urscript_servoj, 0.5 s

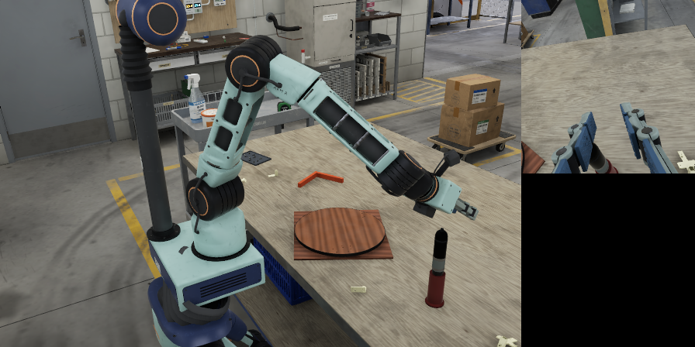R joints 71 20 20 112 69 44 -117, 509 -310 1062, 80 15 -59, 20 -98 3, 36. Torso joints 330. Base. Camera -315 -1018 1635, 38 83 -41, 90 -44 -6
servoj([1.2375, 0.3526, 0.3527, 1.9620, 1.1974, 0.7607, -2.0351])
rq_move(188)
set_torso([0.330])
set_base([0.000, 0.000, 0.0000])

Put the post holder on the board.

servoj([1.3537, 0.5636, 0.2893, 1.7244, 1.1951, 0.9343, -2.0965])
